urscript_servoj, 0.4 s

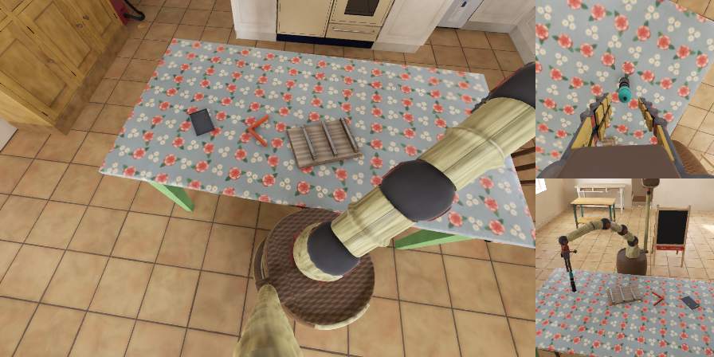R joints 72 40 9 52 0 78 24, 262 -726 1040, -1 -1 -100, -100 10 1, 56. Torso joints 155. Base. Camera 30 164 1624, 39 -12 -91, -31 -95 0
servoj([1.2556, 0.7067, 0.1616, 0.9156, -0.0063, 1.3540, 0.4135])
rq_move(147)
set_torso([0.155])
set_base([0.000, 0.000, 0.0000])

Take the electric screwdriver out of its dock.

servoj([1.2537, 0.7054, 0.1928, 0.9468, -0.0072, 1.2938, 0.4161])
set_base([0.000, 0.000, -0.0001])
